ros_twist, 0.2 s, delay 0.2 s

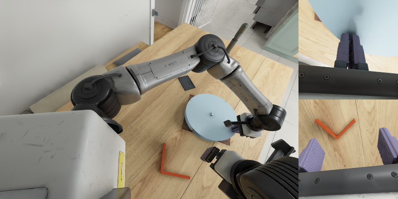R 362 38 274, 13 11 -98, 64 -77 0, 94. L 607 182 66, -1 1 -100, 27 96 0, 5. Base. Camera 165 66 630, 4 49 -87, 100 -8 0

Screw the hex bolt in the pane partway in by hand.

right_twist: {linear: {x: 0.000, y: 0.000, z: 0.000}, angular: {x: 0.00, y: 0.00, z: 0.00}}
right_gripper: {position: 0.094}
left_twist: {linear: {x: 0.000, y: 0.002, z: 0.000}, angular: {x: 0.01, y: -0.03, z: -2.01}}
left_gripper: {position: 0.000}
cmd_vel: {linear: {x: 0.000, y: 0.000}, angular: {z: 0.00}}
